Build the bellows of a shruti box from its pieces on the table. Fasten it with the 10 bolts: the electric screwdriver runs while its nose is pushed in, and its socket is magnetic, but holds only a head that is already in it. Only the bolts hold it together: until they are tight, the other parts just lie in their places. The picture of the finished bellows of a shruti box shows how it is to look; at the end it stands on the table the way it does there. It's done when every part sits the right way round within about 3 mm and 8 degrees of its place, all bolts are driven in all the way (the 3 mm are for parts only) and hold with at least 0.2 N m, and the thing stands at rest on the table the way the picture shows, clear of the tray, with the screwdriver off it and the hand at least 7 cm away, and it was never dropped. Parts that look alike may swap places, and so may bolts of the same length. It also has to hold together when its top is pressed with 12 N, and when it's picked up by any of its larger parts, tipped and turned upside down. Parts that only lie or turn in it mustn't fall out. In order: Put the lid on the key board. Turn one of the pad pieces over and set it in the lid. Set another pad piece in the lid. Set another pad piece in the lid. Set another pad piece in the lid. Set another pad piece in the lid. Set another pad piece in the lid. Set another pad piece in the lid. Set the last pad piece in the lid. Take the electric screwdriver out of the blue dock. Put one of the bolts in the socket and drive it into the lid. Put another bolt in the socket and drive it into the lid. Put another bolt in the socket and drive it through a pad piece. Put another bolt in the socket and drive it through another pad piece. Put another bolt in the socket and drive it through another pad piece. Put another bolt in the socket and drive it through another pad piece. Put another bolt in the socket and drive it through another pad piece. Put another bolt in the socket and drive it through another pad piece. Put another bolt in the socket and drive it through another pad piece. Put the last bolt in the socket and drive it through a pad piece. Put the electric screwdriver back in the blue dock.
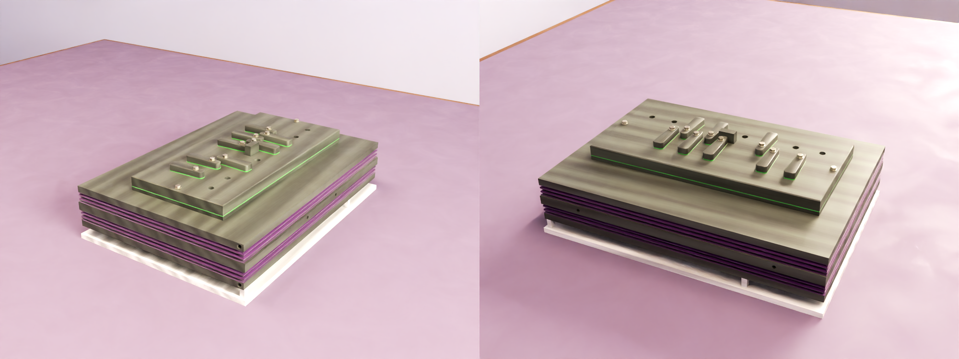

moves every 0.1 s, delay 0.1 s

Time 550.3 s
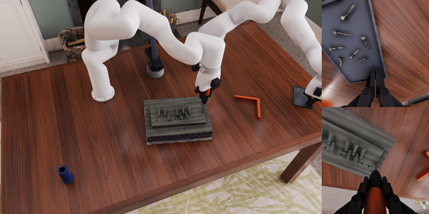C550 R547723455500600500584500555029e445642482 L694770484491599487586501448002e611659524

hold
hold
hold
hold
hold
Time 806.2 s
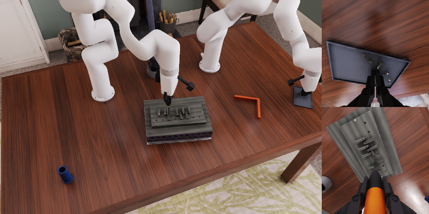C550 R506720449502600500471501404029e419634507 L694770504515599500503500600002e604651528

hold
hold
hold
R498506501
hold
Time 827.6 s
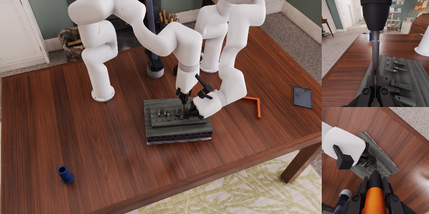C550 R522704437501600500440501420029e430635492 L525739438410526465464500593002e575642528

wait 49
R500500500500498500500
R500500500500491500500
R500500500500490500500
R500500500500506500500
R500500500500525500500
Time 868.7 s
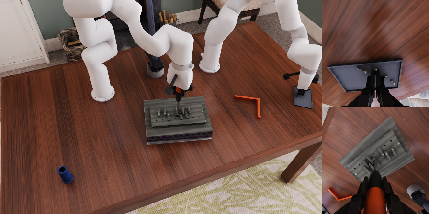C550 R517716451500600499414501551029e424634500 L690770505514599494541500591002e610647548

hold
hold
hold
hold
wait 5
R500500500
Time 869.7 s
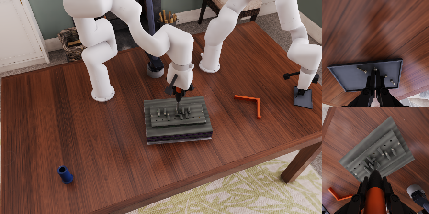C550 R517716451500600499414501551029e424634500 L690770505514599494541500591002e610647548

R500501500
hold
R500502500
R500503500
R500504501
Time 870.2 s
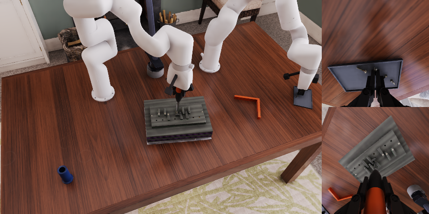C550 R517717451500600499414501551029e424634500 L690770505514599494541500591002e610647548

R500503501
R500502500
hold
R500501500
hold
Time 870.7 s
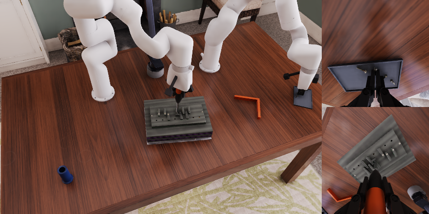C550 R516719451500600499414500551029e424634500 L690770505514599494541500591002e610647548

R500501500
R500499500
hold
hold
hold
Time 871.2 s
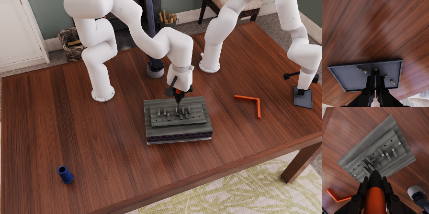C550 R516719451500600499414500551029e424634500 L690770505514599494541500591002e610647548

hold
hold
R500500500
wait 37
R500502500
R500503500
R499504500
R499504501
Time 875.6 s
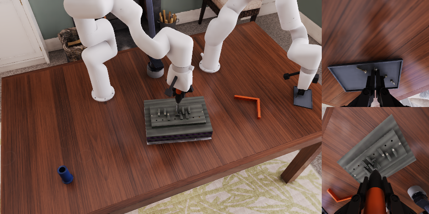C550 R517719451500600499414501551029e424634500 L690770505514599494541500591002e610647548

R498505501
hold
R498505501
hold
R498505501
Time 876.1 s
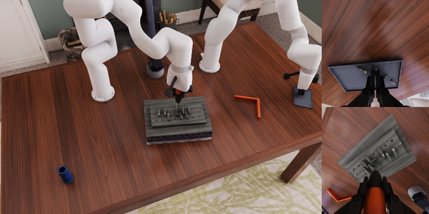C550 R516719451501600499414501551029e424634500 L690770505514599494541500591002e610647548

hold
R498505501
R498505501
hold
R498506501
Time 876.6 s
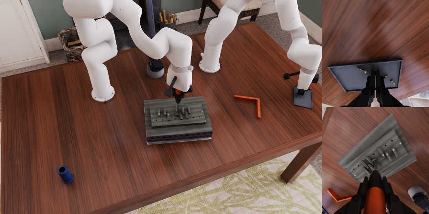C550 R516719451501600499414502551029e424634501 L690770505514599494541500591002e610647548

hold
hold
hold
hold
hold
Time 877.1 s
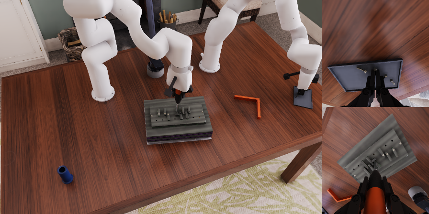C550 R516720451501600499414502551029e423634501 L690770505514599494541500591002e610647548

R498506501
hold
hold
hold
hold
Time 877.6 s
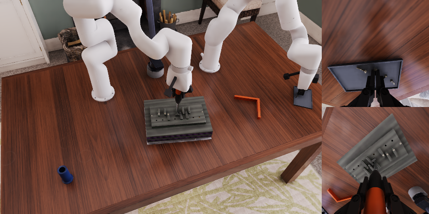C550 R516720451501600499414502551029e423634501 L690770505514599494541500591002e610647548

hold
hold
hold
hold
hold
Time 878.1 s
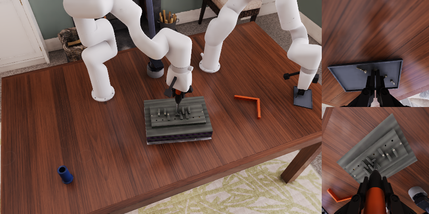C550 R516720451501600499414502551029e423634501 L690770505514599494541500591002e610647548

hold
hold
hold
hold
hold
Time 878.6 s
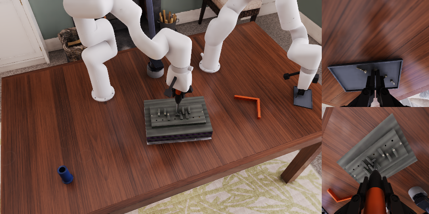C550 R516720451501600499414502551029e423634501 L690770505514599494541500591002e610647548

hold
hold
hold
hold
hold
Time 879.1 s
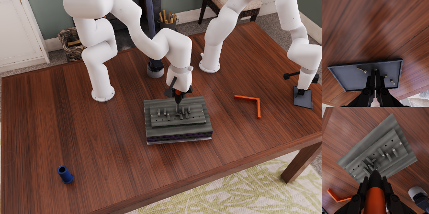C550 R516720451501600499414502551029e423634501 L690770505514599494541500591002e610647548

hold
hold
hold
hold
hold
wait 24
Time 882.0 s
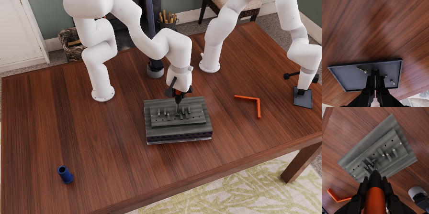C550 R516720452501600499414502551029e423634501 L690770505514599494541500591002e610647548

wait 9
R498505501
hold
R498506501
hold
hold
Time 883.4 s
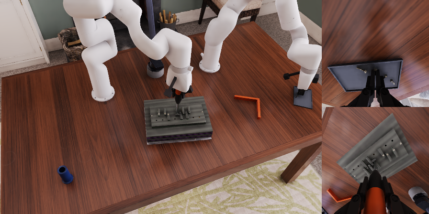C550 R516720452501600499414502551029e423634501 L690770505514599494541500591002e610647548

hold
R498506501
hold
hold
hold
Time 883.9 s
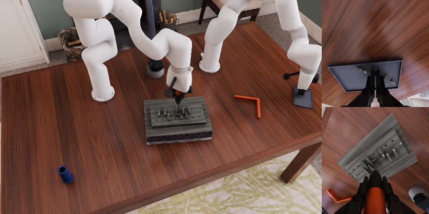C550 R516721451501600499414502551029e424634501 L690770505514599494541500591002e610647548

R498506501
hold
hold
hold
R498506501
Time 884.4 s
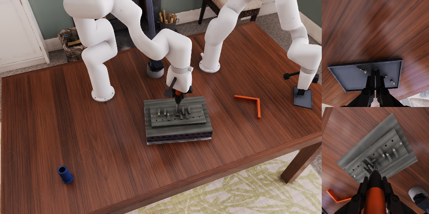C550 R516721451501600499414502551029e424634500 L690770505514599494541500591002e610647548

hold
hold
hold
R498506501
hold
